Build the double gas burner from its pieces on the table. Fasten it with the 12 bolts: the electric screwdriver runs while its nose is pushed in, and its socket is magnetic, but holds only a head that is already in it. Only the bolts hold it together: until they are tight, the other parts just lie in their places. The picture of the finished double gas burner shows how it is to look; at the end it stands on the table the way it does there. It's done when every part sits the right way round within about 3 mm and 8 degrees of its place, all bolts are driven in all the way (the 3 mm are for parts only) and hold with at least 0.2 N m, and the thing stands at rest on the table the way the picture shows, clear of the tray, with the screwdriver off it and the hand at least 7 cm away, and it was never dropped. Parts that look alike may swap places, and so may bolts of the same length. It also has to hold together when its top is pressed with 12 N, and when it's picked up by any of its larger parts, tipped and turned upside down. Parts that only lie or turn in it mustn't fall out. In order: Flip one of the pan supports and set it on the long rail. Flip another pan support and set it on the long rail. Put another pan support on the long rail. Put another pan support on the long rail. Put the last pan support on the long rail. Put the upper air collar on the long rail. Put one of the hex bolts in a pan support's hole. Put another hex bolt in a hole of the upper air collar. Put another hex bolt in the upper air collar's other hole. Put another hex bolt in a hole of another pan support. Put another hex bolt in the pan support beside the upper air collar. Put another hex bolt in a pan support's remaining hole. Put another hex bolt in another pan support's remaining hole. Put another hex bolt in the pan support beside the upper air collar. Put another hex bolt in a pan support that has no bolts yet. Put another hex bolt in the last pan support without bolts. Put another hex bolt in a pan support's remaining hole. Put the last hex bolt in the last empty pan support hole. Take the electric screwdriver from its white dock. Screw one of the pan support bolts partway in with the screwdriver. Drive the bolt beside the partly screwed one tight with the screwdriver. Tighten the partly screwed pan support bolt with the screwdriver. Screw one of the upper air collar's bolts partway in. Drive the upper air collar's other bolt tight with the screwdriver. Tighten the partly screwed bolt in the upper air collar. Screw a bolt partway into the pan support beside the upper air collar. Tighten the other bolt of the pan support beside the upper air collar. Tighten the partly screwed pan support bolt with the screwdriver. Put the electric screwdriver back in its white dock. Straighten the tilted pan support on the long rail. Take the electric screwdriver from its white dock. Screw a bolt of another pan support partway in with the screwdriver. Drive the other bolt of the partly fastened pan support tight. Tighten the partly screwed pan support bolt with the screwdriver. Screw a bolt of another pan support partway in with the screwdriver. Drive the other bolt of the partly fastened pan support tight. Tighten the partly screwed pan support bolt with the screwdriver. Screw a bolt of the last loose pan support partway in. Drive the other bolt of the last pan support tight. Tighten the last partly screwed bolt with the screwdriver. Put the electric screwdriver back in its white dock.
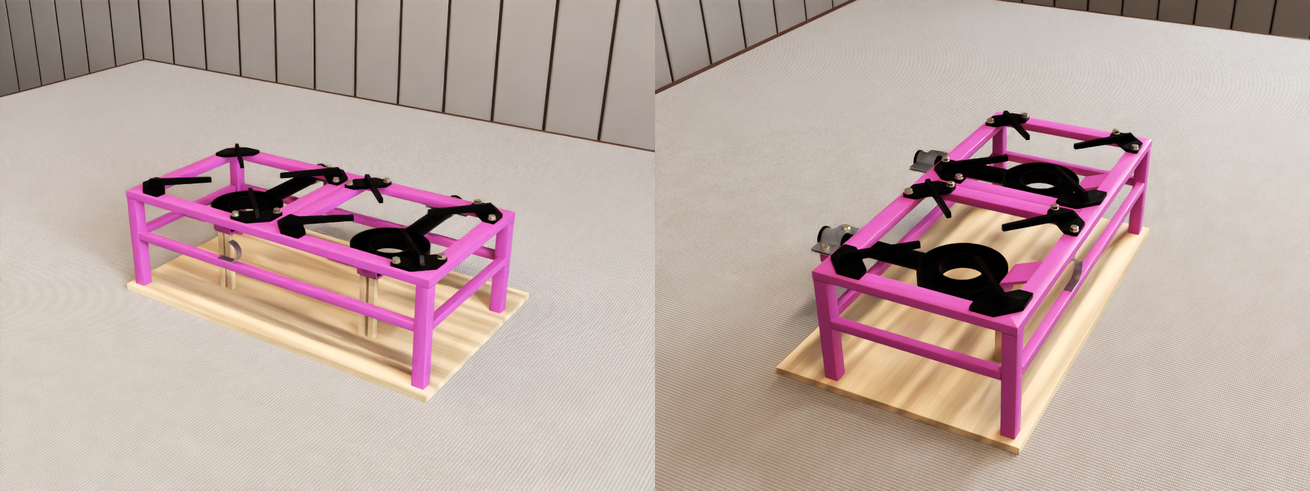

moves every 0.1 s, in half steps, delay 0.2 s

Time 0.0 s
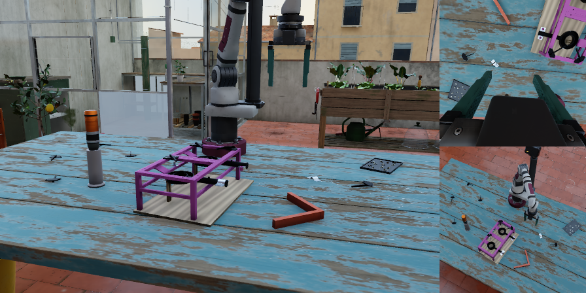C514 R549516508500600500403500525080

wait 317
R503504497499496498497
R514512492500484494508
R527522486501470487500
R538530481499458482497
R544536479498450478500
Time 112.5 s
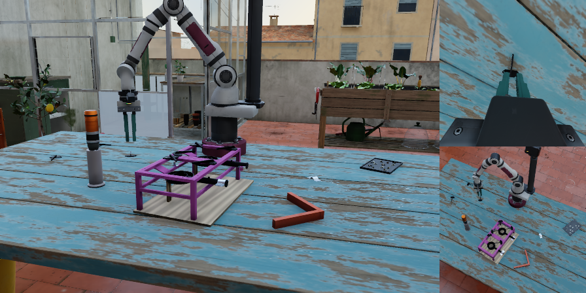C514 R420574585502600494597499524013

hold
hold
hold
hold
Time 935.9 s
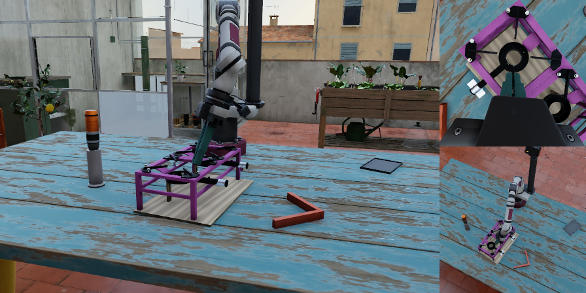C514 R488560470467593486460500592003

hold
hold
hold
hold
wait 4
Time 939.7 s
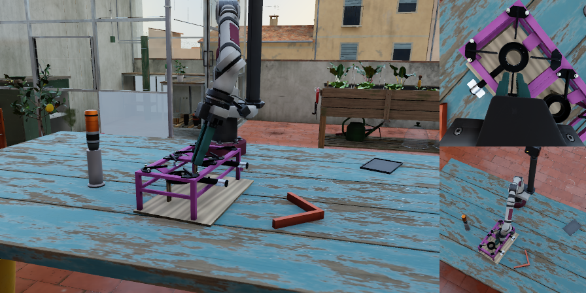C514 R488560470467593486460500592014

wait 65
R500500500500500500487
hold
hold
hold
hold
hold
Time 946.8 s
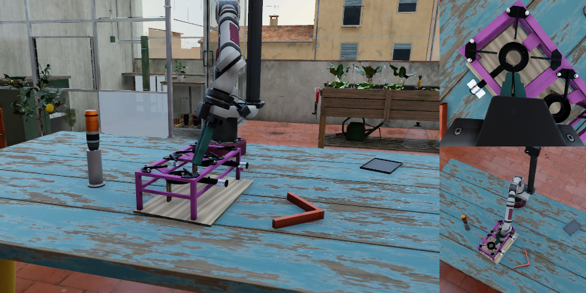C514 R488560470467593486460500592003

hold
R498500501
hold
R502498499
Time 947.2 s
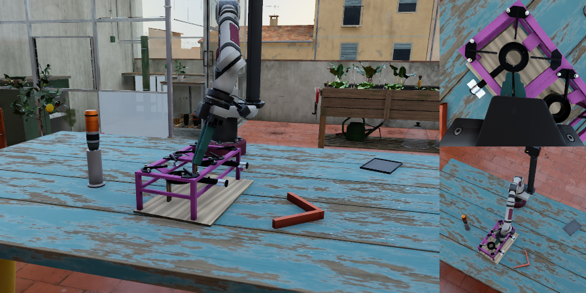C514 R488560470467593486460500592003

hold
hold
hold
hold
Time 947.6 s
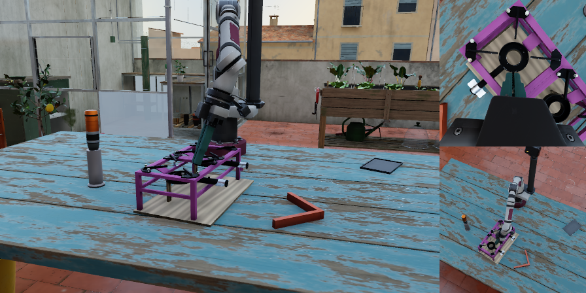C514 R488560470467593486460500592003

hold
hold
hold
hold
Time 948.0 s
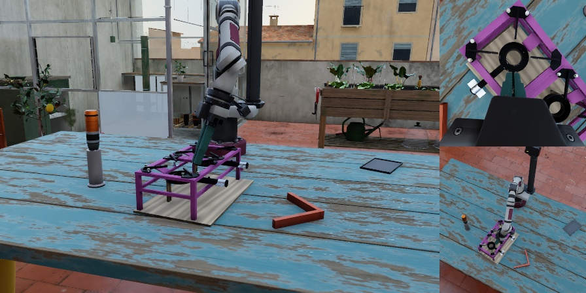C514 R488560470467593486460500592003

hold
R499502498
hold
R500500500
hold
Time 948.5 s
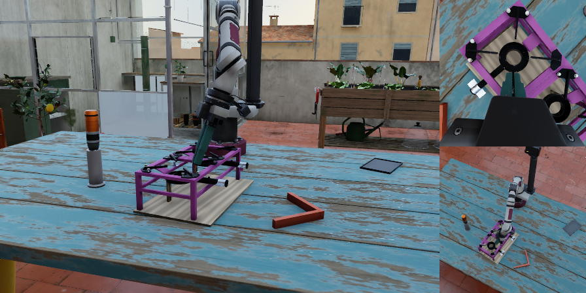C514 R488560470467593486460500592003

hold
hold
R498500501
R496500501
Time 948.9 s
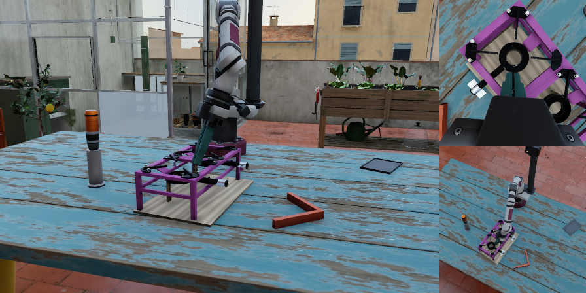C514 R488560470467593486460500592003

R498500501
hold
R502502499
hold
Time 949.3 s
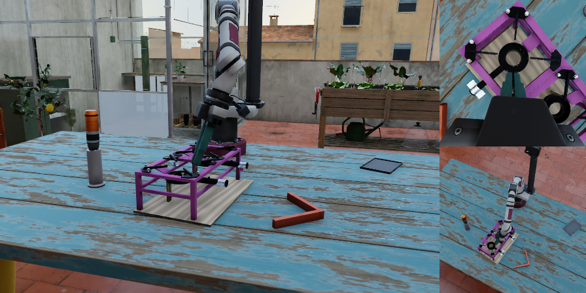C514 R488560470467593486460500592003

hold
hold
hold
R500500500500500500514
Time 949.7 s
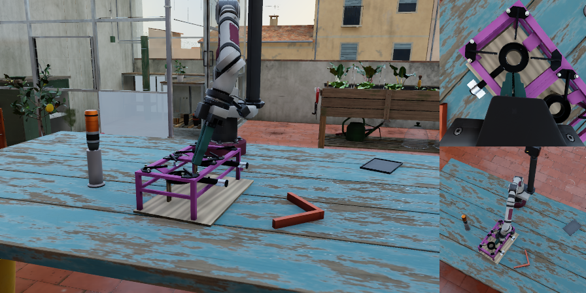C514 R488560470467593486460500592003

R500500500500500500511
hold
hold
hold
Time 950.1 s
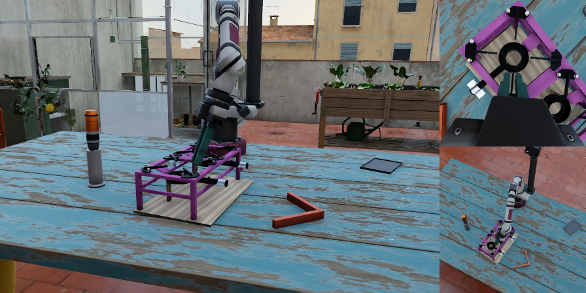C514 R488560470467593486460500592016

hold
hold
hold
hold
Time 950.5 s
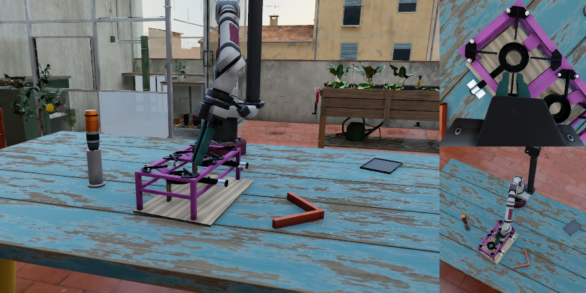C514 R488560470467593486460500592014

hold
hold
hold
hold
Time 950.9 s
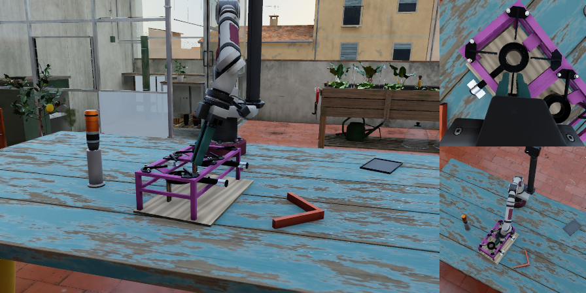C514 R488560470467593486460500592014

hold
hold
hold
hold
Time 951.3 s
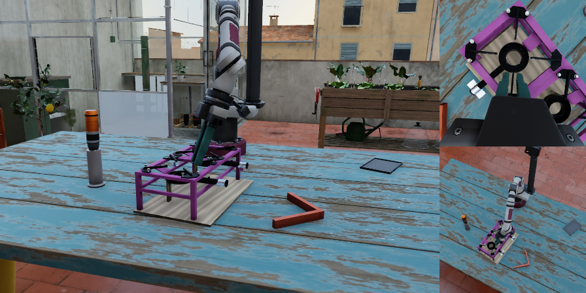C514 R488560470467593486460500592014

hold
hold
hold
hold
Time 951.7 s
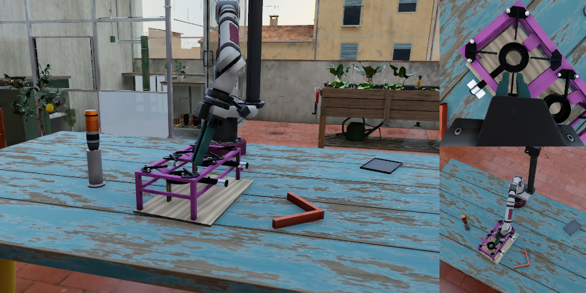C514 R488560470467593486460500592014

hold
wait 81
R500480500
R499456502500500500540
R473452516502502499540
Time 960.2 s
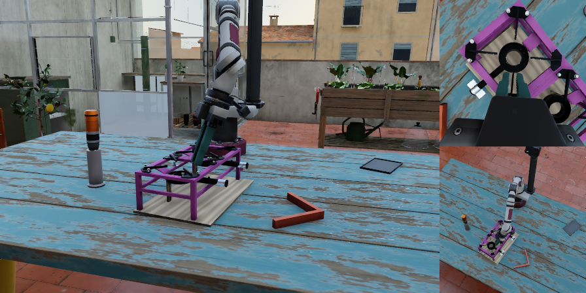C514 R488560470467593486460500592014

R442460531506502498540
R423472543508502498540
R414480548507500496534
R412480548505496496500
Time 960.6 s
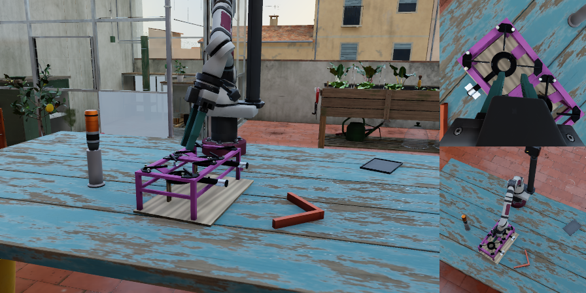C514 R480550475468594488461498592038

R412476548504492499500
R412476550502492501500
R414478554501492502500
R415478558499492502500
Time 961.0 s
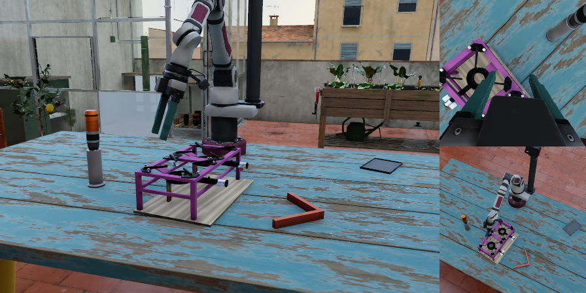C514 R461546485471595489457497590064

R415480560
R413478558497496505500
R410474555496496507500
R409470537493496510500
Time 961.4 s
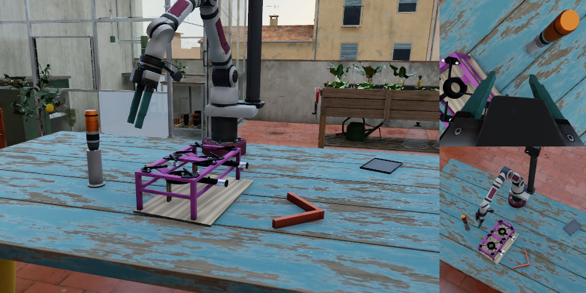C514 R443541498471595486452498588064

R411472517492496515500
R431490505493496512500
R454512499496498509500
R474514495
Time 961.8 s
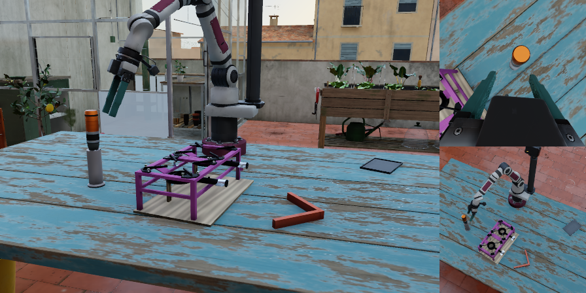C514 R424535504465591479449500586064

hold
R498502501
hold
hold
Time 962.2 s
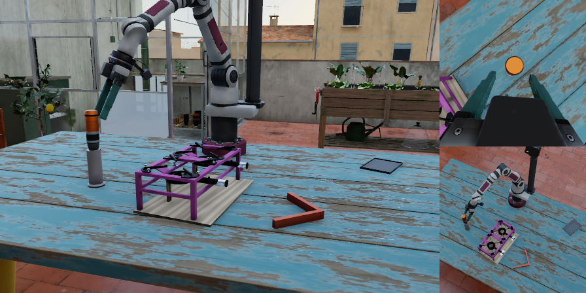C514 R419537504462590478449500586064

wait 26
R498502499
R492518494
R484538488498500501482
R477554484
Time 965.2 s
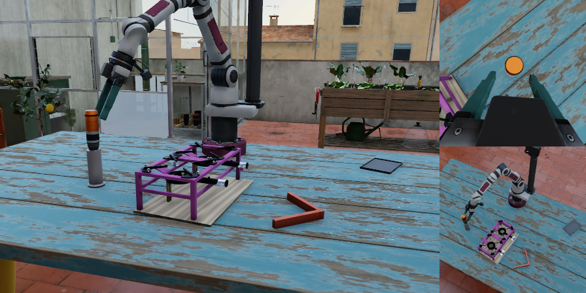C514 R419538504462590478449499586064

R472560483
R473554485
R478542490
R488522495
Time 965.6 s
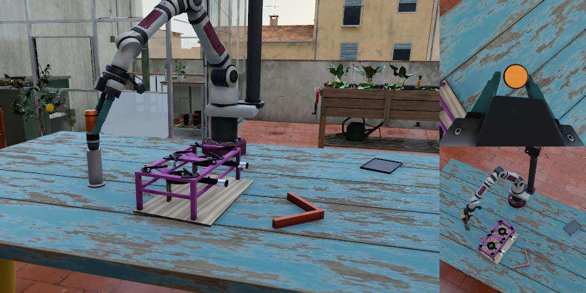C514 R415548501462590478449500586046

hold
hold
R500500500500500500460
R500500500500500500460
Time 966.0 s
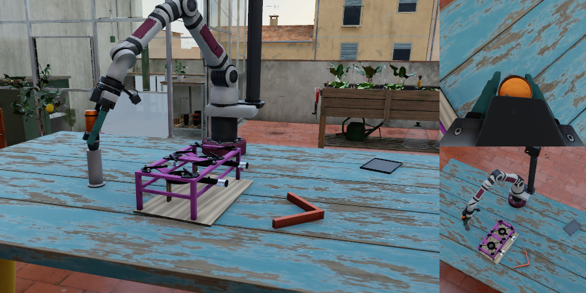C514 R412554499462590477449500586046

R500500500500500500460
R500500500500500500465
hold
hold
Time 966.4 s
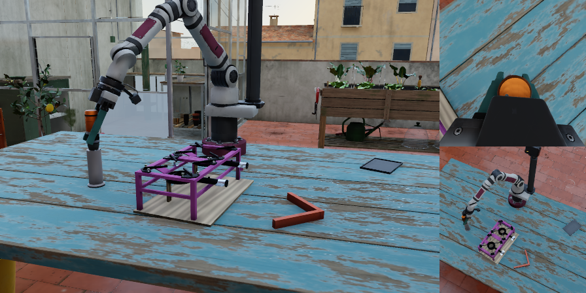C514 R412554499462590477449500586035

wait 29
R500490500
R502466499
R502442499
R500428500
R499424502
R499424502
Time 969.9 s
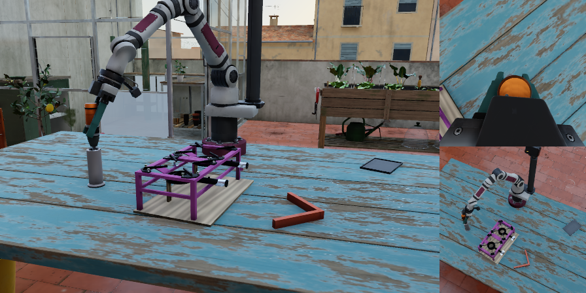C514 R412547499462590477449500586035

R498424501
R499420498502498499500
R521430492504494499500
R560460483508486498500
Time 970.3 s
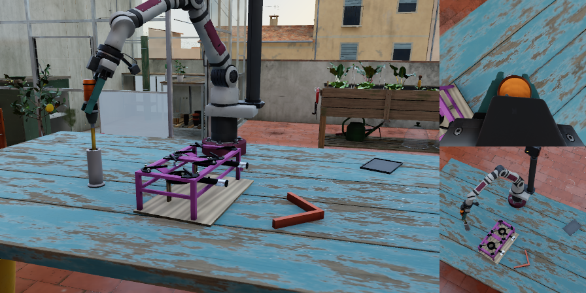C514 R412531500462590477449500586035

R590482478512478497500
R606492478512474497500
R609492475510474497500
R608488471505474496500
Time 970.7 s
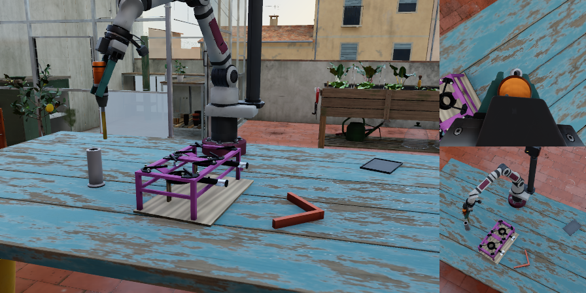C514 R421522497464591478442497582035

R606488470503474497500
R607494467501472498500
R605502466499474498500
R603508466499476498500
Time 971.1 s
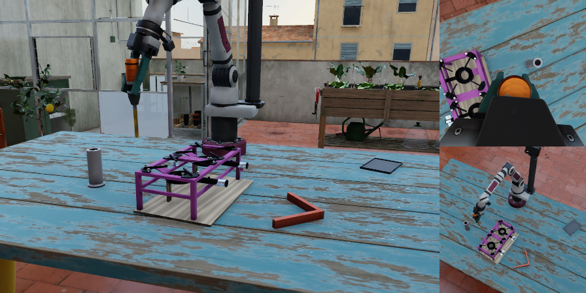C514 R447519491470593477426493567035

R600508465497476497500
R600504463493476496500
R597502462489476497500
R593500463487478498500
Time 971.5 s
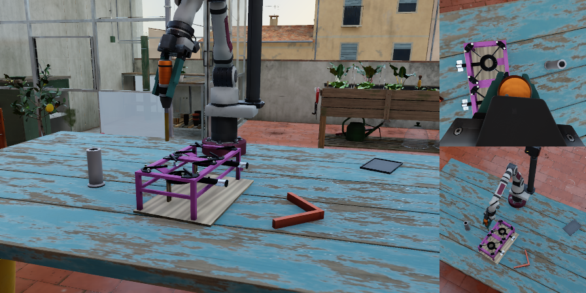C514 R469521483475593471415494552035

R579506469489482497500
R553522481491486498500
R528526490495492497500
R512514497
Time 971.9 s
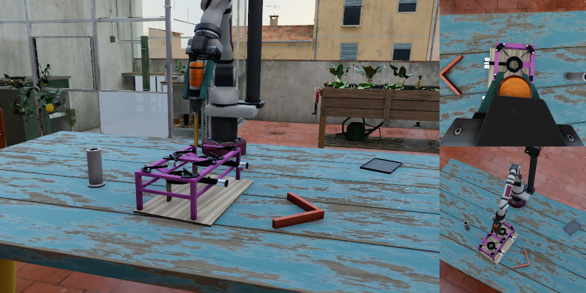C514 R488522475481590461408498539035

hold
hold
hold
hold
